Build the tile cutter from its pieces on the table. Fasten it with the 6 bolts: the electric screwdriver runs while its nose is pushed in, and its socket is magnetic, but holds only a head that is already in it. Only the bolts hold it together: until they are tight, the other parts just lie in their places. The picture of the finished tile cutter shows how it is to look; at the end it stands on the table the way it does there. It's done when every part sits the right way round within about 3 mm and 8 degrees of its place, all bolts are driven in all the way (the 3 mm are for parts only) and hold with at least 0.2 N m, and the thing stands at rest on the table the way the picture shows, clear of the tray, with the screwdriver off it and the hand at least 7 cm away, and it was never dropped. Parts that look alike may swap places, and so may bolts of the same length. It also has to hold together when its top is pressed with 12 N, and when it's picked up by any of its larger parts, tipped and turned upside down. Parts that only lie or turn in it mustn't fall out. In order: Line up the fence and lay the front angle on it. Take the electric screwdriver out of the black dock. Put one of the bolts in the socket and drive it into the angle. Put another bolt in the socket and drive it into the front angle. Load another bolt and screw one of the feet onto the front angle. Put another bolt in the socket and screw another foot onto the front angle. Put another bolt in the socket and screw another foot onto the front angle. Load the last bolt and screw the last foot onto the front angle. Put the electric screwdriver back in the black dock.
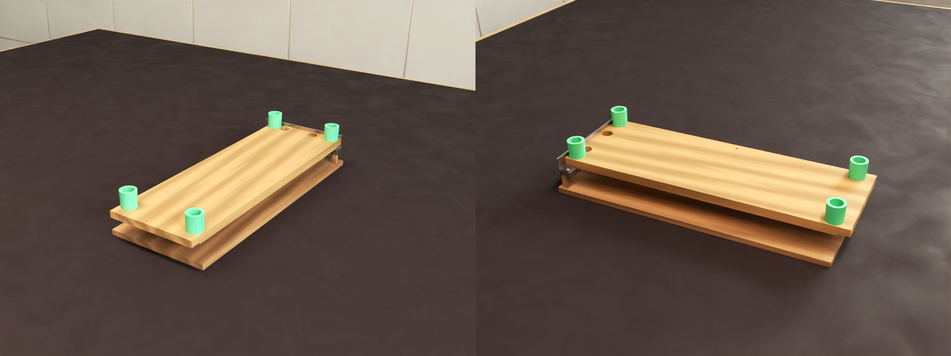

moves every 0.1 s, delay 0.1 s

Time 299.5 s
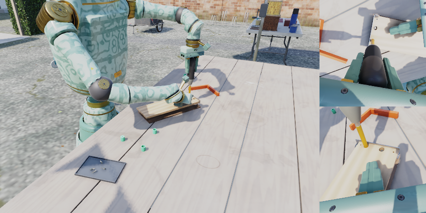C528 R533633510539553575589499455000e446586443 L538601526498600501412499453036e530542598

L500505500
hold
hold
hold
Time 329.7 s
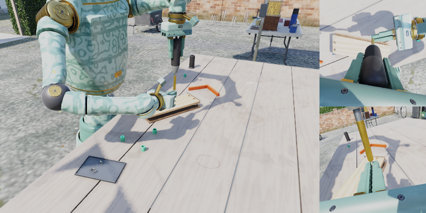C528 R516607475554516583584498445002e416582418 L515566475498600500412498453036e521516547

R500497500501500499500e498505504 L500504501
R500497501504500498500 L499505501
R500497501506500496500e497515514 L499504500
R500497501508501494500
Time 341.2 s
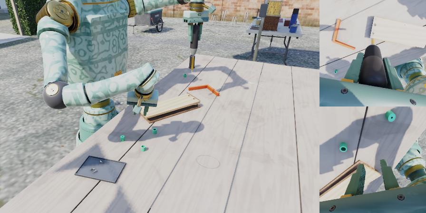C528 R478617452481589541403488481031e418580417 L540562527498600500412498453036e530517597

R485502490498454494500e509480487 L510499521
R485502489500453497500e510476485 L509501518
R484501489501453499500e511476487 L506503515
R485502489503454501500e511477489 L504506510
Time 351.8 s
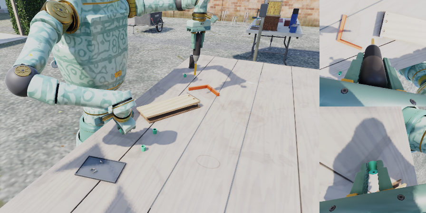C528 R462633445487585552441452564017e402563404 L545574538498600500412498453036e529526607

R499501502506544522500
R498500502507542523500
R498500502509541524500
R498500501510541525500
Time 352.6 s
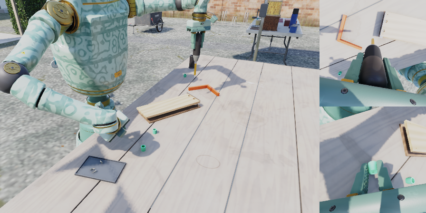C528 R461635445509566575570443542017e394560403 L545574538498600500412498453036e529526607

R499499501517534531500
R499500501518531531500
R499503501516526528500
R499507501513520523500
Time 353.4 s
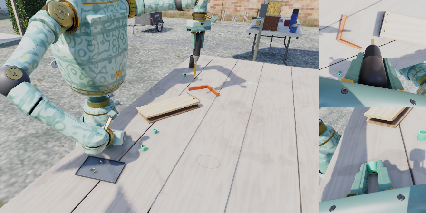C528 R460639446524548585597499474017e392564405 L545574538498600500412498453036e529526607

R500504500e500506503
hold
R499501500
R500500500
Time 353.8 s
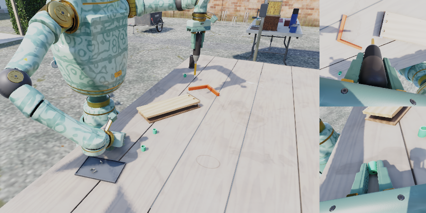C528 R460641445524548584596499473017e392566406 L545574538498600500412498453036e529526607

hold
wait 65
R499500500501500500519
hold
R500500500500500500500
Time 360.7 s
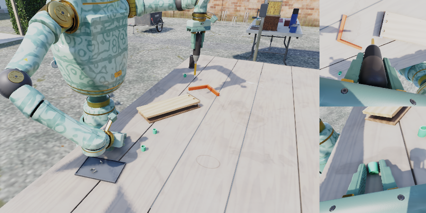C528 R460641445524548585596499473036e392566406 L545574538498600500412498453036e529526607

hold
R500498500
R499495499
R498491498e494499500
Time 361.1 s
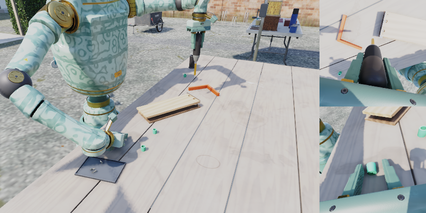C528 R460641445524548585596499474036e392566406 L545574538498600500412498453036e529526607

R498486495499499499500
R497483494497497496500
R498483495493493489500
R498487498489488481500
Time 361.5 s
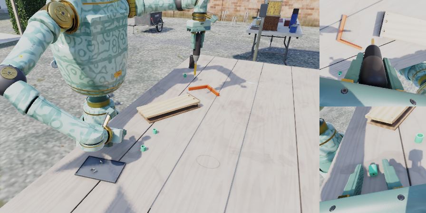C528 R459635443523550584597494477036e389563405 L545574538498600500412498453036e529526607

R499493500484481473500
R500497502480476468500
R501499502479472467500
R500499502479470468500
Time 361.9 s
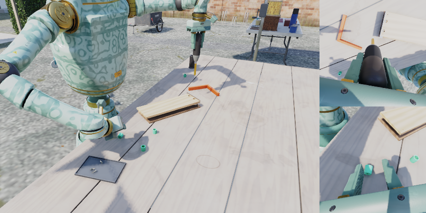C528 R460632443522561576588454512036e386560404 L545574538498600500412498453036e529526607

R500499502479469468500
R500499502479467469500
R500499503480466472500
R500499502480465473500
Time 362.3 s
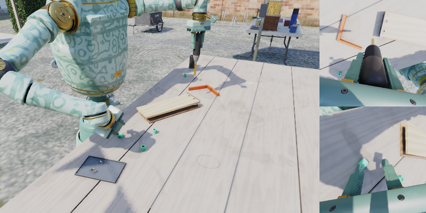C528 R460631444519573565542434562036e385558404 L545574538498600500412498453036e529526607

R501498502481464475500
R500498502481462476500
R500498502482461478500
R500499502482460480500
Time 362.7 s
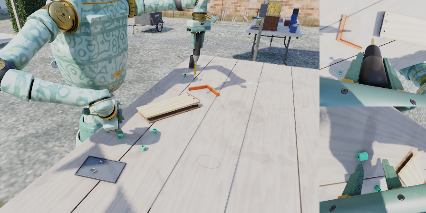C528 R461630446516584552477451584036e385558404 L545574538498600500412498453036e529526607

R500499502482459482500
R500498502483458484500
R500498501484457485500
R500498501485456486500
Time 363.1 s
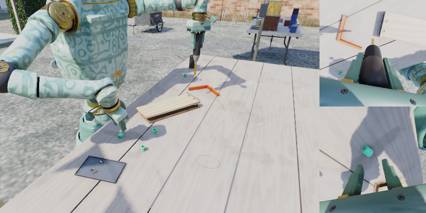C528 R460630447511591540427480566036e387560404 L545574538498600500412498453036e529526607

R500498502485455488500
R500497502485454490500
R499497502485454493500
R500497501486454494500
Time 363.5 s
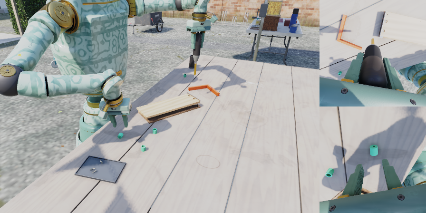C528 R460629448506597523400507499036e391563405 L545574538498600500412498453036e529526607

R500498502487453496500
R500498502487453498500
R500497502488453500500
R500496502488453502500
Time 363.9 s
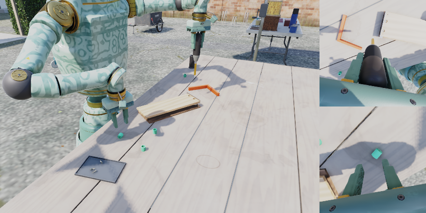C528 R459628448501600506425505434036e397566406 L545574538498600500412498453036e529526607

R499496501489453505500
R500497501490454507500
R500497502490454508500
R500496502491454510500
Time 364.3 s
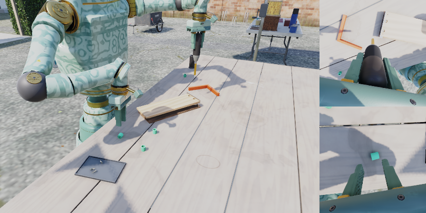C528 R459627448495599488486488402036e406569407 L545574538498600500412498453036e529526607

R500496501492453512500
R500496501492454514500
R499496502492455516500
R500496502493456518500
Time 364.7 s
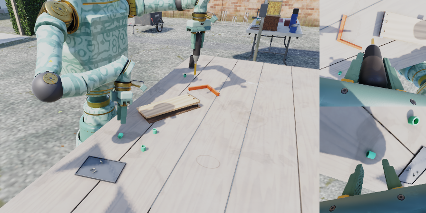C528 R459625448491595471554480418036e416570409 L545574538498600500412498453036e529526607

R500498502494458519500e534487503
R500500501495463518500e535481502
R500506500496474514500
R499511501498484510500e512500506
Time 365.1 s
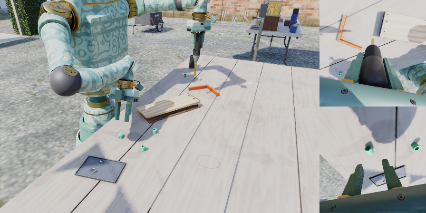C528 R460625448488589456593495464036e429566411 L545574538498600500412498453036e529526607

R498513501499492505500
R500510500e502502502
hold
hold
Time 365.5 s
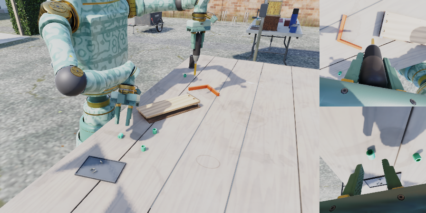C528 R460630448487588454597501474036e432567413 L545574538498600500412498453036e529526607

R499500501
hold
hold
hold
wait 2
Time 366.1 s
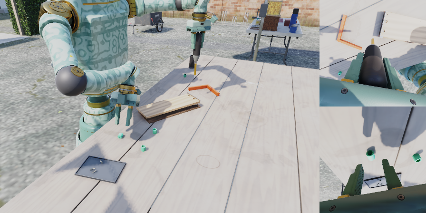C528 R460630448487588454597500474036e432566413 L545574538498600500412498453036e529526607

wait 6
R499500500500500500503
R499503499
R498506498500500500492
R497510497
R497513497500499500500
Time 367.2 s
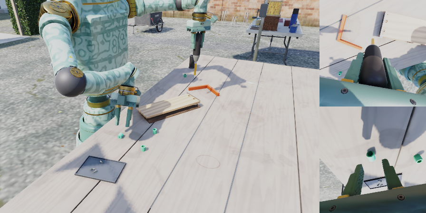C528 R460631448487588454596501474031e431567413 L545574538498600500412498453036e529526607

R497514497
R497512496
R498510496
R498508497500500500503
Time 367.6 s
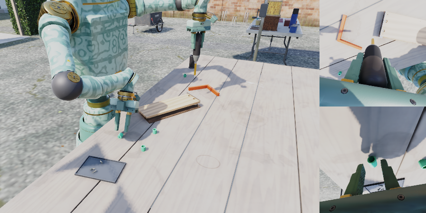C528 R459637446487588454597501474031e428571413 L545574538498600500412498453036e529526607

R498507498
R499506498
R499504499
R499502499500500499503
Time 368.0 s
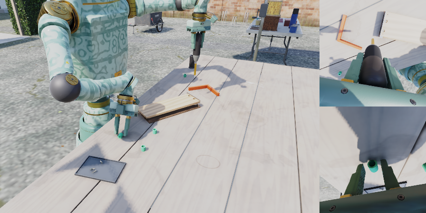C528 R459640445487588454597501474031e426573414 L545574538498600500412498453036e529526607

R499501500500500499495
hold
R500499500
hold
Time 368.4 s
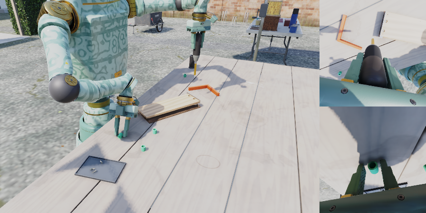C528 R459641444487588454597500474029e425573414 L545574538498600500412498453036e529526607

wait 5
R499500500500500500497
hold
R500500500500500500497
hold
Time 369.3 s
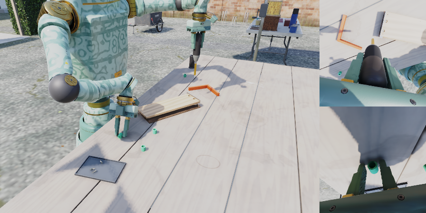C528 R458641444487588454597500474023e425573414 L545574538498600500412498453036e529526607

R500499501500500500497
hold
R499499500500500500497
hold
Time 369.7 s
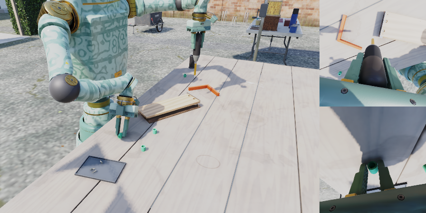C528 R459641445487588454597500474018e426573414 L545574538498600500412498453036e529526607

R499500500500500500497
hold
hold
hold
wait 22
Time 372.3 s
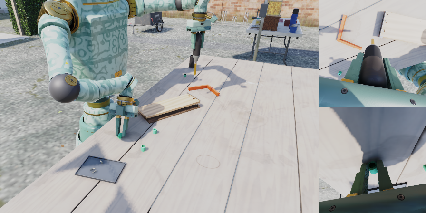C528 R458641445487588454597501474017e426573414 L545574538498600500412498453036e529526607

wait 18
R500496500
R500491500 L500497499
R500484500500501499500 L501497498
R500478501500503498500 L501497497
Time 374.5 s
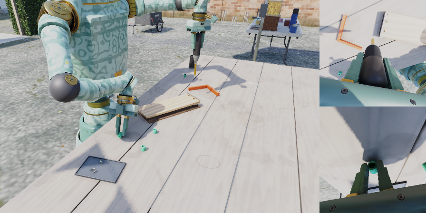C528 R459639445487588454597500474017e426572413 L545574537498600500412498453036e529526607

R501477501499510495500 L501497497
R502482502498520490500 L502496497
R503489503498531484500 L502496496
R505495504498540480500 L502496496
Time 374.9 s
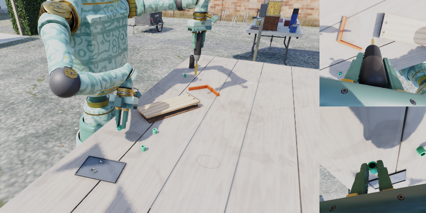C528 R459631445488588455591492460017e428566411 L546573536498600500412498453036e529526606

R506498504497544478500e501499500 L502497497
R506499504497545477500 L502497497
R505500504498545478500 L502497497
R506500504498546479500 L502496496
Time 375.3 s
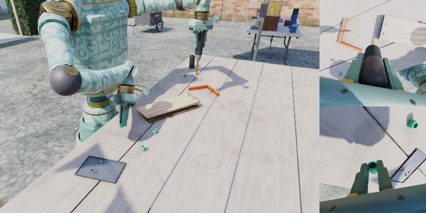C528 R461630447489590459545467417017e429565411 L547572535498600500412498453036e529525604

R506499504498546479500 L502496496
R506499505498546479500 L502496497
R505499505499547480500 L502496497
R506499505499546481500 L502496497
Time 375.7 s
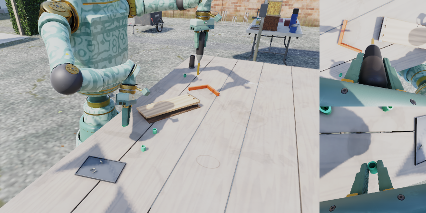C528 R463630450491593463472462412017e430564411 L548571533498600500412498453036e530525602

R506499505499546481500e500501500 L502497496
R506499505500547482500 L502497496
R505499504500547482500 L501497497
R506499504500548482500 L502497497
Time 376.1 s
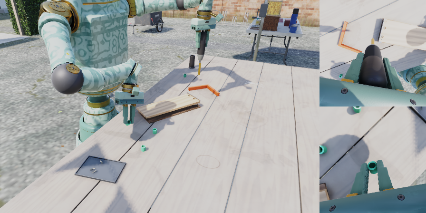C528 R467630453493594468415478453017e431564411 L549571531498600500412498453036e530524600

R506499505501548483500 L502497497
R506499504501548484500 L502496496
R506499504501548485500 L502496496
R506499505501549485500 L502496496
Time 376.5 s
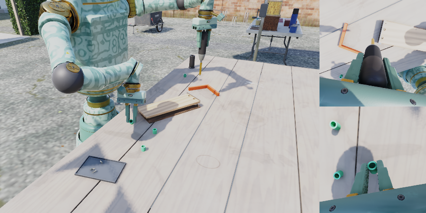C528 R470630454496596472402502520017e431563411 L550570530498600500412498453036e531524599

R505498505501548485500e499503501 L501497497
R505498505502548486500 L501497497
R505499504502548487500 L502497497
R506499504502549487500 L502496496
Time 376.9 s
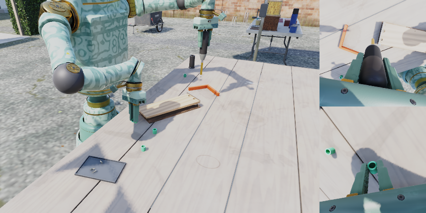C528 R473629456499597476442519579017e432564411 L551569528498600500412498453036e531524597

R506499504503549487500 L502496496
R506499505503549488500 L502496497
R506499504503549489500 L502497497
R506499505503549489500 L502497497
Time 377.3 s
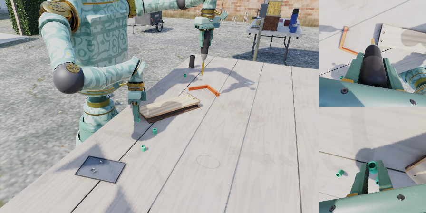C528 R477629457501598480513520597017e432564411 L553569527498600500412498453036e531523595

R505499504504549489500 L502497497
R505498505504549490500 L501497498
R508498506505546491500 L500498498
R512498509507540492500 L500500499
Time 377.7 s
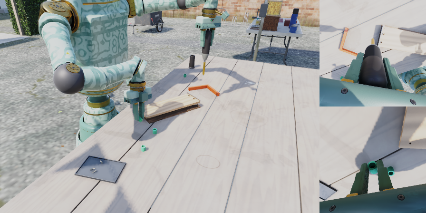C528 R479629458503599484577508564017e432564411 L554568525498600500412498453036e531523593

R520497514511528493500 L500501500
R530495520515514492500e501510506 L499501500
R538494526518502491500 L499501501
R542493529520495490500 L499501501
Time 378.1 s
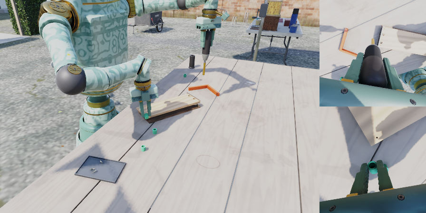C528 R487628464508600497596493526017e433566413 L554569525498600500412498453036e531523593

R544492531522496489500 L500501500
R545491531523501490500 L500501500
R545491531524507492500 L499501500
R544490531526511495500 L499501500
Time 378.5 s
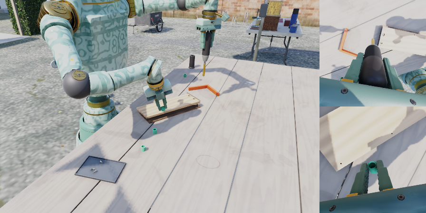C528 R503625475520595524594475524017e436572418 L554570525498600500412498453036e531524593

R543490530527514498500 L499502500
R544490530529517501500 L499502500
R543490530530519505500 L499501501
R543490529532520509500 L499501501
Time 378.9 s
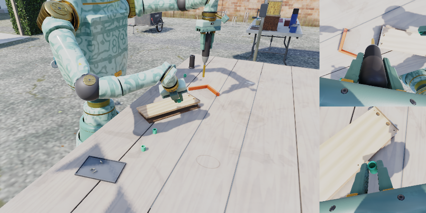C528 R524622489532577556594468490017e442578427 L554572525498600500412498453036e531525593

R538494526530517510500 L499501500
R530501520524513509500 L499501500
R519511513516509506500 L499501500
R509519507508505502500 L499501500
